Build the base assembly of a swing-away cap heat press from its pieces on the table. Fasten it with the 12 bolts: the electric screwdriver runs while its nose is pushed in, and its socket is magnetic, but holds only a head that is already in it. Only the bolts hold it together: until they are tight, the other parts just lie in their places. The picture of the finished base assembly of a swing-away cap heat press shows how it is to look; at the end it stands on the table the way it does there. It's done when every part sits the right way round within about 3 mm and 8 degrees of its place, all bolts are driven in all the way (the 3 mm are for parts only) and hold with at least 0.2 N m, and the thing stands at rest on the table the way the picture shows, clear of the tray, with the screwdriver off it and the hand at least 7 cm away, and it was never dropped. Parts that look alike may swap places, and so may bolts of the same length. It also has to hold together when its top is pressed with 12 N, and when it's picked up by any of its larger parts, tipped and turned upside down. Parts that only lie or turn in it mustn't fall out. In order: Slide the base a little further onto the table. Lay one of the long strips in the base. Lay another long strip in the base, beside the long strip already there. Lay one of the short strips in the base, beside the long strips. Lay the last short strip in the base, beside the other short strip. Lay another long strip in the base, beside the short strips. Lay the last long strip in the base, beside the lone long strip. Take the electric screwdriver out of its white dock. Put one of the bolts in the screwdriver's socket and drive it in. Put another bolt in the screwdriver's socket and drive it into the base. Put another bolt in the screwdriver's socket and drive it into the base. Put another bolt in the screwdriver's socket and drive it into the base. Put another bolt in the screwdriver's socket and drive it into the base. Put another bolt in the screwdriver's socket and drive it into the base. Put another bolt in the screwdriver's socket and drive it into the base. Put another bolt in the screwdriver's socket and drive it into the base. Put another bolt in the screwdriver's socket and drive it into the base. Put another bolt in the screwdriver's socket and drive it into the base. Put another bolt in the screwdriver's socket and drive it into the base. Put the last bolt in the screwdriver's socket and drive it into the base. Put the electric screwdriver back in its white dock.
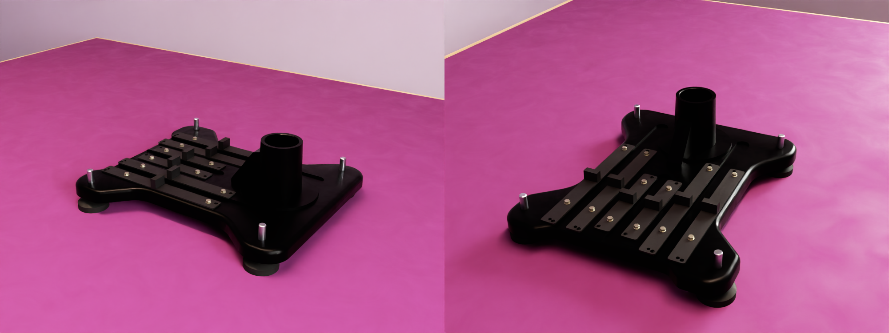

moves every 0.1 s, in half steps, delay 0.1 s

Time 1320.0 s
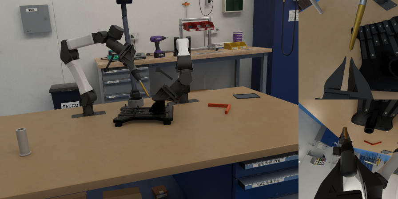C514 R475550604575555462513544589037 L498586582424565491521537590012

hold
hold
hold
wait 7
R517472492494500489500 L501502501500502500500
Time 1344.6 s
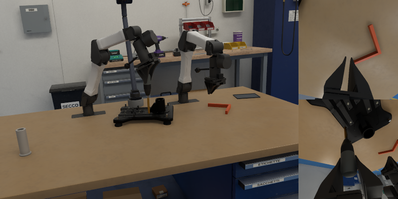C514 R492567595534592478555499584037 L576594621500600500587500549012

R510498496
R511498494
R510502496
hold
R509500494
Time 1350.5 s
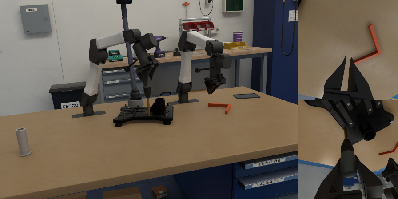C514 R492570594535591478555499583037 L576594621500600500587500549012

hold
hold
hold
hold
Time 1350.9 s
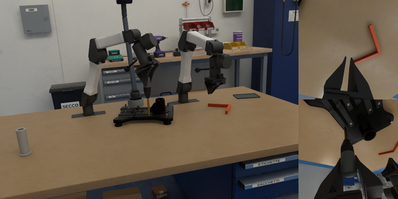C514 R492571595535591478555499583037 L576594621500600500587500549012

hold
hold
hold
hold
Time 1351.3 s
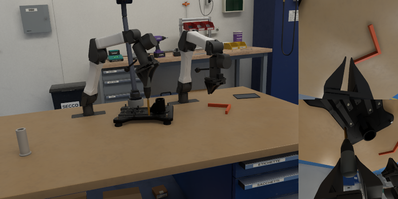C514 R492571594535591478555499583037 L576594621500600500587500549012

hold
hold
hold
hold
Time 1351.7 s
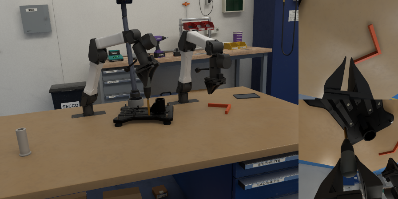C514 R492571594535591478555499583037 L576594621500600500587500549012

hold
hold
hold
hold
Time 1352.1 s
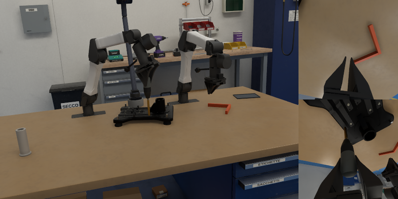C514 R492571594535591478555499583037 L576594621500600500587500549012

hold
hold
hold
hold
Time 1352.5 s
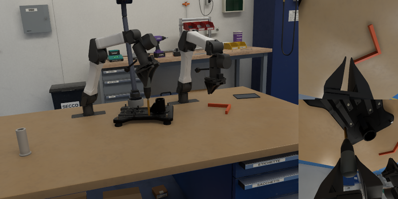C514 R492571594535591478555499583037 L576594621500600500587500549012

hold
hold
hold
hold
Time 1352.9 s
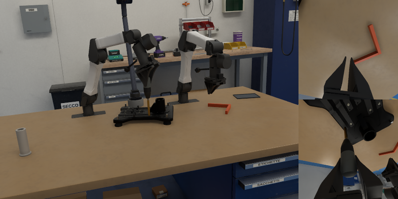C514 R492571594535591478555499583037 L576594621500600500587500549012

hold
hold
hold
hold
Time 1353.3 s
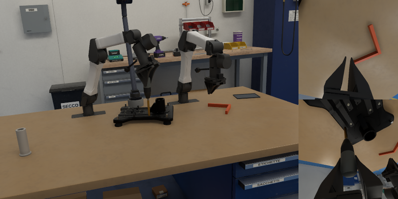C514 R492571594535591478554499584037 L576594621500600500587500549012

hold
hold
hold
hold
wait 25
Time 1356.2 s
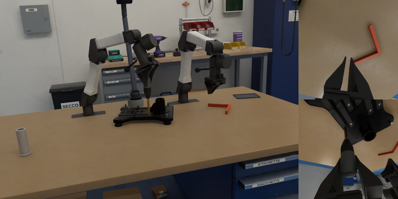C514 R492571594535591478554499584037 L576594621500600500587500549012

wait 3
R497506503503500503500 L499500496497504500506
R496490504503494503500 L490502476489516506500
R500472503500482497500 L482506453477528511506
R514458492496462487500 L469508429465544515500
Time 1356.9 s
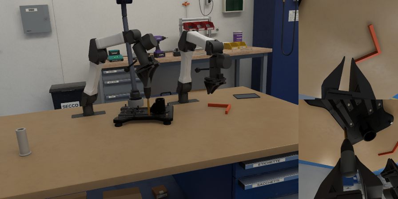C514 R492570594535591478554499584037 L576594620499600499588501547024

R528446472487442473500 L457510411456556518500
R544442442473424459500 L443508399450564518500
R553446420461416449500 L434504396448568518506
R553446406450414440500 L430500395445570518500
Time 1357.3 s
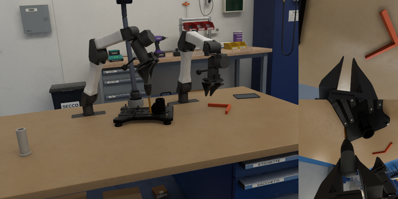C514 R493565590546588484536498593037 L569595610490598484596514524030

R550452403442418439500 L424496398443570517506
R543466407435424440500 L420490399443570514500
R533482417435432446500 L416484403443570514506
R520496432440442453500 L412480407442570512500
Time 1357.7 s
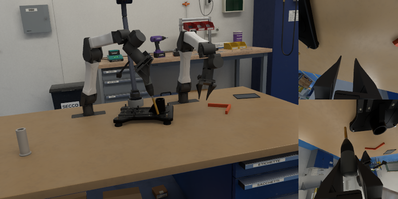C514 R493566577568572488502514599037 L557595596473590466596523484042

R513500448447454460500 L410478412442570512506
R505498462456464467500 L407474420442568512500
R500496475468476473500 L404468423442568512506
R500490483478486480500 L400464430441568511500
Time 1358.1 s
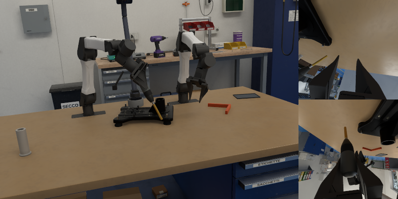C514 R490572573575565490490527596037 L546593587458580458586521454054

R503486489485492484500 L399458437439568512500
L397456444439566512500
L400452450439566512500
R517472489 L398450457436566512500
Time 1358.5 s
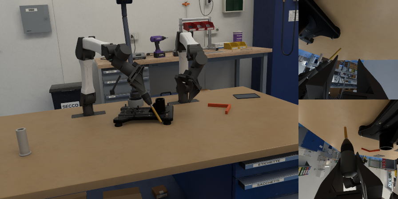C514 R487574573577563489489530595037 L530588579439565456564509424054

L400446464436564512500
L397444472436564512500
L396440477438562514500
L400440481439558515500
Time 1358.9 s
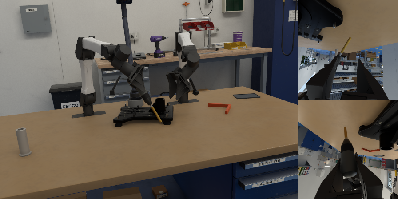C514 R487574573577563489489530595037 L517583576425553460543492410054

L405448484446550514500
L414466487457540511500
L428484490
L448500493486514503500
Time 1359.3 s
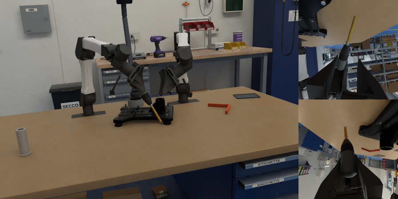C514 R487574573577563489489530595037 L503577574413539469521472406054

L469506494496506501500
L483506494
hold
L499502496
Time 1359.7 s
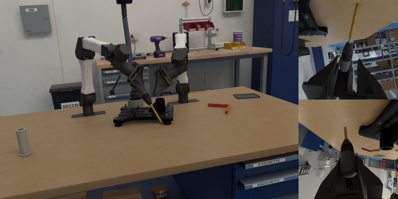C514 R487574573577563489489530595037 L499578574412538471518471406054

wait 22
L497502491
L493504487500496500500
L485508481499494501500
L476508479
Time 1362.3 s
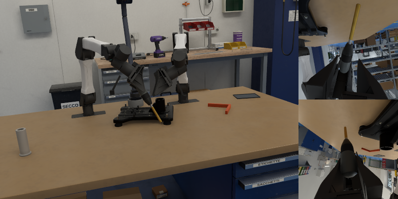C514 R487574573577563489489530595037 L497578574412538471519471406054

L469512477
L461514477
L461514480499498501500
L465512484
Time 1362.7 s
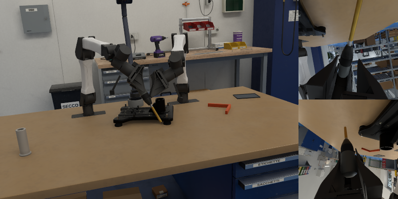C514 R487574573577563489489530595037 L492580572412538471519471406054

L475510486500498500500
L482504490500500500500
hold
hold
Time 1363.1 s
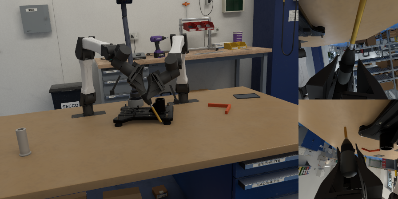C514 R487574573577563489489530595037 L489582571412538472518472406054

L499502496
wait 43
L500502497500498500460
L500502497500498500460
L500502497499498499460
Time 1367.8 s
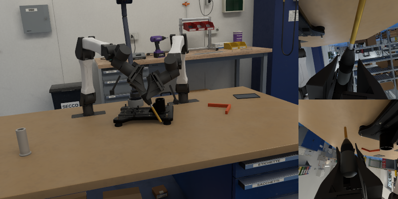C514 R487574572577563489489530595037 L489582571412538472518472406039

R517474492 L500500494499498499490
L501500496499498499490
L501500496499498499490
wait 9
R514480494493496490521 L499496496497500500500
R509492497496498496500 L496482493491502503500
R503502503500498500500 L492472491487504504500
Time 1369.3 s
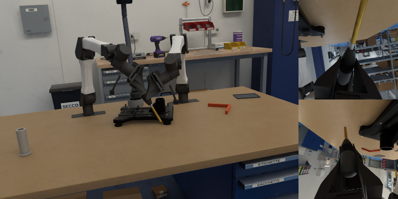C514 R488573572578561489489532594056 L489582571412538471519472406037

R497510506503500503500 L490466490
hold
R496510504 L492470491486504506500
hold
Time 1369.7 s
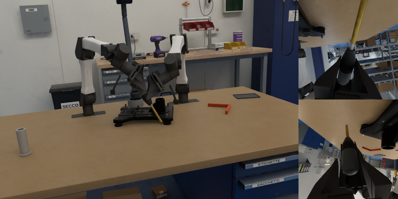C514 R488574572578561489489532594058 L489581571412538471518472406037

hold
hold
L492472491
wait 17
R500502503
R510492504501494490500
R520482506502490479500
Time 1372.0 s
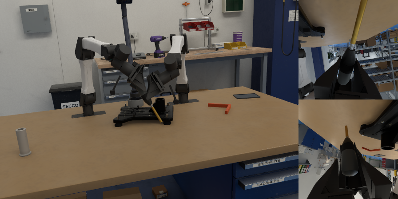C514 R488574572578562489489531594058 L489581571412538471518472406037

R525474509504484468500
R530468513506478458500
R528464512506476452500
R525462514506476446500
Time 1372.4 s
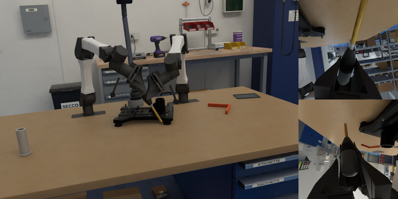C514 R488574573585553494488530595058 L489582571412538471519472406037

R521464513505476448500
R518468513505478451500
R513474510505480459500
R508482509504484468500
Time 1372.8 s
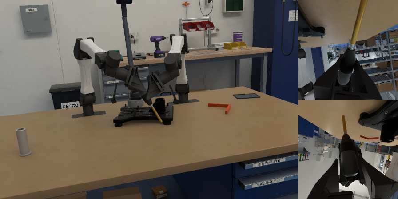C514 R489574573593537501488529595058 L489582571412538471519472406037

R504488507504490479500
R503496506504494487500
hold
R501498504
